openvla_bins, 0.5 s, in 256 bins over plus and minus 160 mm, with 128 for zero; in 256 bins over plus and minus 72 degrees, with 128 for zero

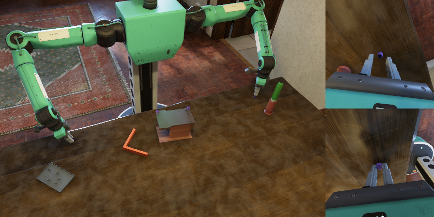R -470 156 1342, 27 60 76, -36 -67 65, 15. L 571 -104 1604, -3 71 71, 32 -67 68, 32. Camera 1096, 2 -71 -71

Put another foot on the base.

124 132 129 142 155 102 23 128 128 128 128 128 128 75
